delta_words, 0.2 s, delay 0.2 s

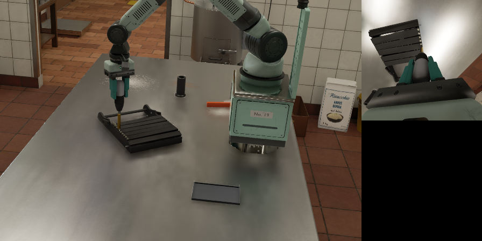R -177 690 1671, 1 100 -1, -87 0 -50, 34. Camera 874, 3 42 91, 100 -6 0

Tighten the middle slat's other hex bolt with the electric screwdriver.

R right 1 down 7 away 1 close 34
